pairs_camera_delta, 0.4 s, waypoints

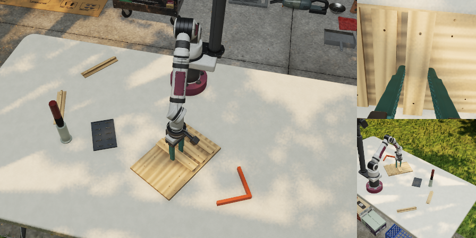R -7 134 1443, 0 63 78, -67 58 -47, 38. Camera 1241, 1 -63 -77

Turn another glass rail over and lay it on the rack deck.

position x=+0 y=+4 z=+4 rotation rx=+0.3 ry=+0.0 rz=+0.0 grip=-38
